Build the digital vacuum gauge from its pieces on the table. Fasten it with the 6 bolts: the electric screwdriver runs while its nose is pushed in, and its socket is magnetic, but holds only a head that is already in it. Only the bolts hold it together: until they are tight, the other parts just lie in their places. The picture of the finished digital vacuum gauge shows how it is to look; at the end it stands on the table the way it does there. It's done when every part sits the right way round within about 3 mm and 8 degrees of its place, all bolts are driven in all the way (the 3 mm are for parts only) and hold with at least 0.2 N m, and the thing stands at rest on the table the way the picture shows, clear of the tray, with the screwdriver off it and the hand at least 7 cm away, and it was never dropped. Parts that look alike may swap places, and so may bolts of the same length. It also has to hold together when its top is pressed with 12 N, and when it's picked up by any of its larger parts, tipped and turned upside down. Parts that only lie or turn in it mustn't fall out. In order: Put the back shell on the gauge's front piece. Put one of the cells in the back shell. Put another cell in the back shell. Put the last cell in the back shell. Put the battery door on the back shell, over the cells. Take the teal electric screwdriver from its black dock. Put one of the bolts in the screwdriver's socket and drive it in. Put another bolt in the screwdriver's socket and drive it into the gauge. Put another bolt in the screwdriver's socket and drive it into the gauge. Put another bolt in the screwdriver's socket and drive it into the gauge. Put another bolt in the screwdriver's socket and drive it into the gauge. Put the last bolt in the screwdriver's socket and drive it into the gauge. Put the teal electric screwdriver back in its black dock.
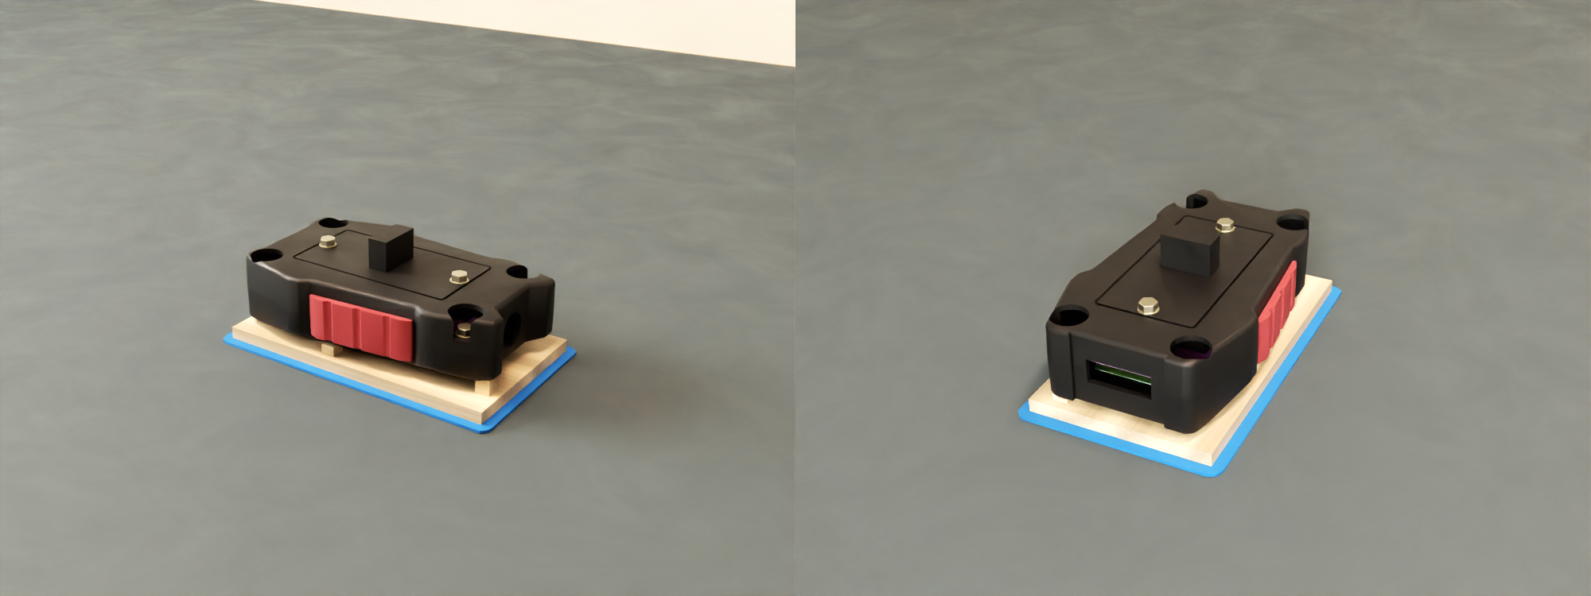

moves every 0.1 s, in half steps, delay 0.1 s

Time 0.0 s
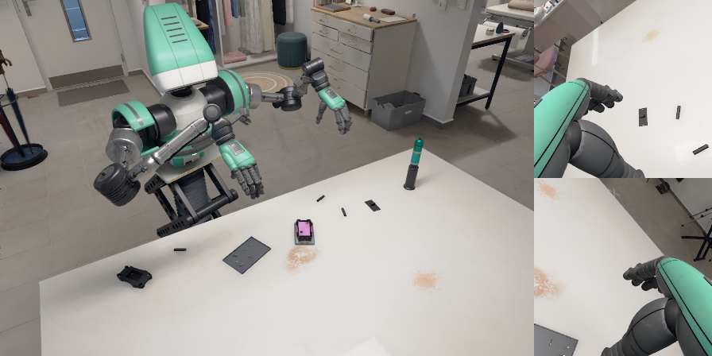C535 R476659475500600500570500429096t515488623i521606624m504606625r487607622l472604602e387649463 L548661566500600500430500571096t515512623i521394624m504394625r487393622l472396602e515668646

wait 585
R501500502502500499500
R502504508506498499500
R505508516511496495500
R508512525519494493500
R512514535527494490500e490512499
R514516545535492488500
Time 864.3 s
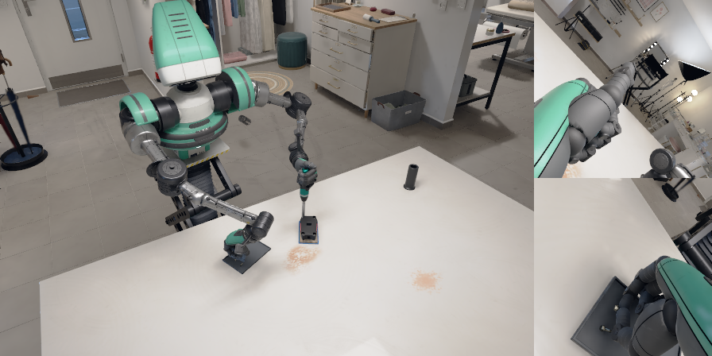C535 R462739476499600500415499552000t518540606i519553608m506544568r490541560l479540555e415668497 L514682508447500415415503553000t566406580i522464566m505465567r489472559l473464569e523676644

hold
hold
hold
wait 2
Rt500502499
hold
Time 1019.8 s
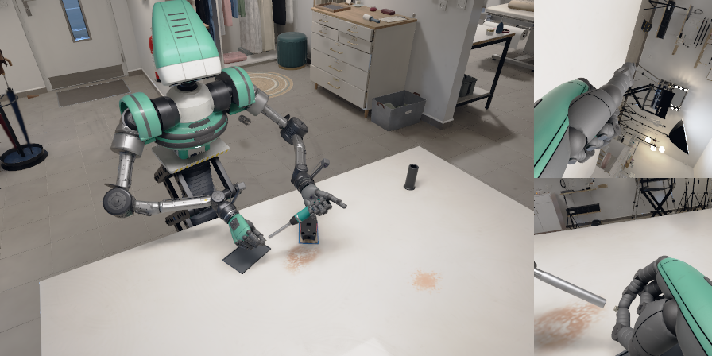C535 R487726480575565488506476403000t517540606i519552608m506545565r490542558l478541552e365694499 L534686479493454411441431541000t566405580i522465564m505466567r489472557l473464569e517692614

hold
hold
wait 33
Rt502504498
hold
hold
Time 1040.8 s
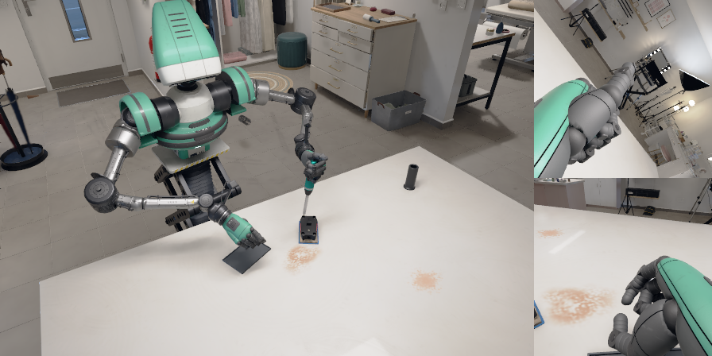C535 R484719479560578518553478418004t518533607i518561608m507543574r490540566l478539559e358675488 L520670503448495415415499552000t566405580i522465564m505466567r489472557l473464569e528668640

R493484493497464511500 L490530511502504487500
R496482493497464511500 L497524502
R495482496497462511500e521408473
R494482494497464511500 L500502500
R494484490498470508500 L499500503502500499500
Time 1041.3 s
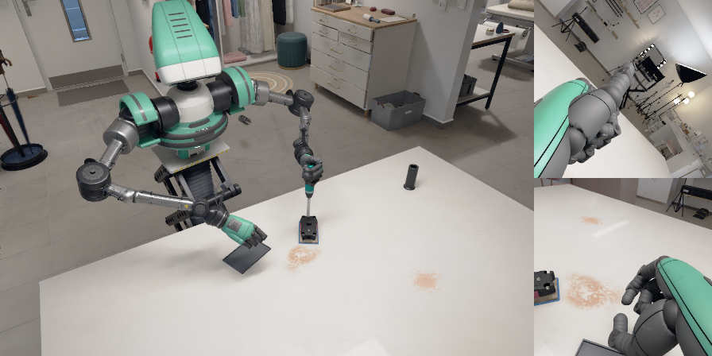C535 R483716478544583533578482440004t518533607i518561608m507543574r490540566l478539559e361655482 L518675504446498416416504554000t566405580i522465564m505466567r489472557l473464569e526672641

R495486491498474508500 L499500503
R497488495497480507500
R500492500499484506500 L500498500501500497500
R498496501499490503500
hold
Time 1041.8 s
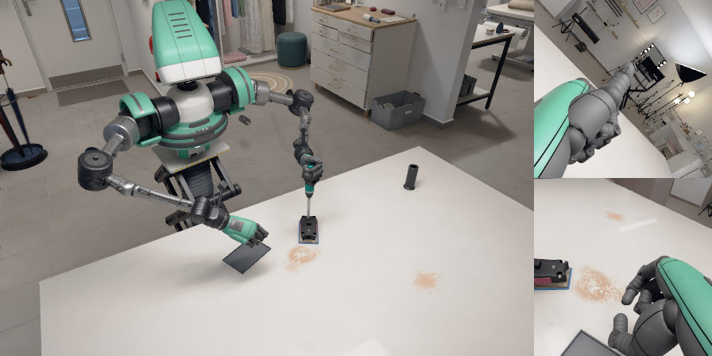C535 R482713477534586538588485454004t518533607i518561608m507543574r490540566l478539559e364649481 L518675504446499416416505554000t566405580i522465564m505466567r489472557l473464569e526672641

hold
hold
hold
hold
hold
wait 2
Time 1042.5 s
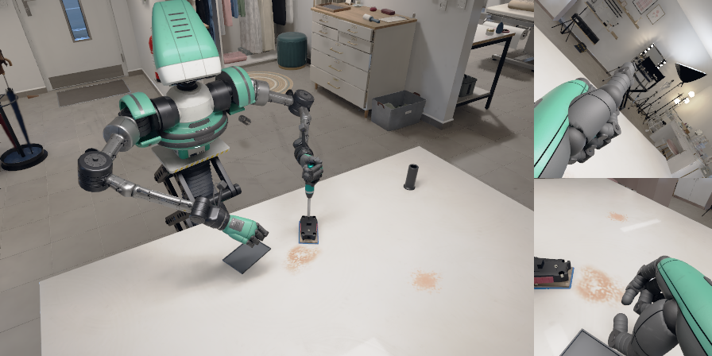C535 R482713477534586538588485454004t518533607i518561608m507543574r490540566l478539559e364650481 L518675504446499416416505554000t566405580i522465564m505466567r489472557l473464569e526672641

hold
hold
hold
hold
hold
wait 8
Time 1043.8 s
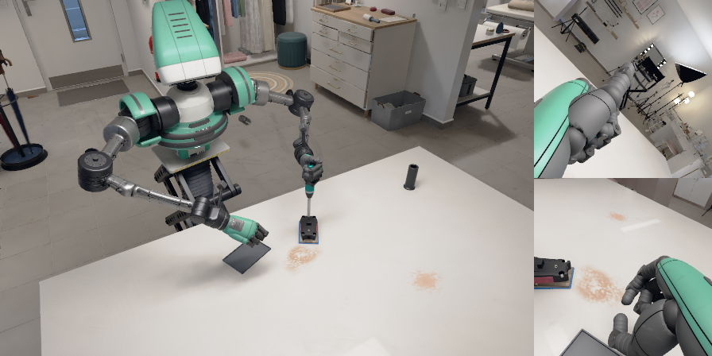C535 R482713477534586538588485454004t518533607i518561608m507543574r490540566l478539559e364650481 L518675504446499416416505554000t566405580i522465564m505466567r489472557l473464569e526672641

hold
hold
hold
hold
hold
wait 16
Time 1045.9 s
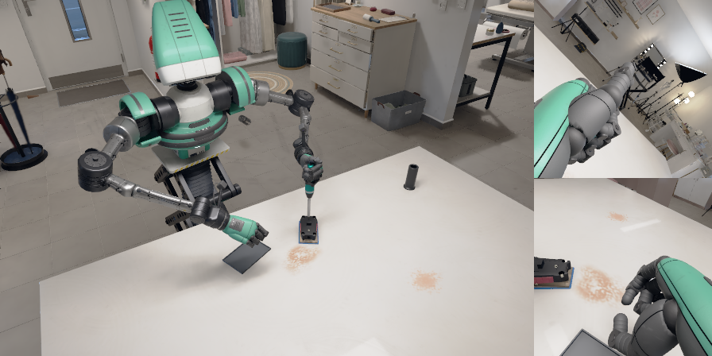C535 R482713477534586538588485454004t518533607i518561608m507543574r490540566l478539559e364650481 L518675504446499416416505554000t566405580i522465564m505466567r489472557l473464569e526672641

hold
hold
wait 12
L501500502
L503502505
L501504506
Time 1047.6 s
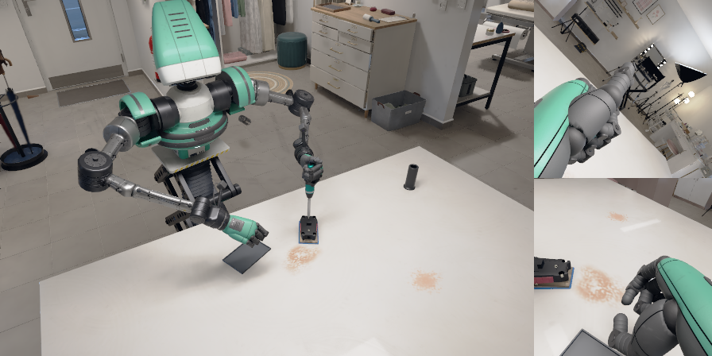C535 R482713477534586538588485454004t518533607i518561608m507543574r490540566l478539559e364650481 L519675505446499416416504554000t566405580i522465564m505466567r489472557l473464569e526672641

L501506506
hold
L501502502
hold
hold
hold
